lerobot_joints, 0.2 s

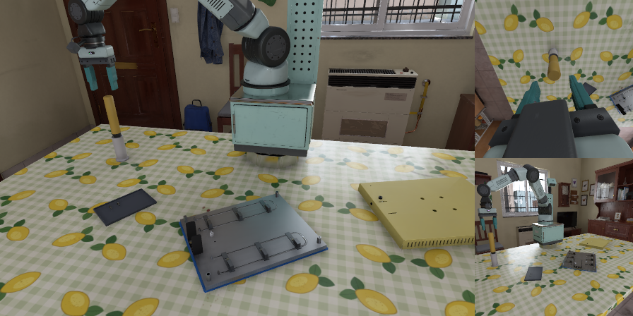R joints 47 43 -43 90 33 61 72, 142 -541 1035, 1 0 -100, -15 99 0, 60. Camera 1001 154 1282, -85 -25 -46, -26 96 -4
{"j1.pos": 46.8, "j2.pos": 42.6, "j3.pos": -43.2, "j4.pos": 90.0, "j5.pos": 32.5, "j6.pos": 60.5, "j7.pos": 72.5, "grip.pos": 64}

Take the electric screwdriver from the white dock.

{"j1.pos": 47.0, "j2.pos": 43.4, "j3.pos": -43.1, "j4.pos": 89.9, "j5.pos": 32.6, "j6.pos": 60.1, "j7.pos": 72.6, "grip.pos": 64}
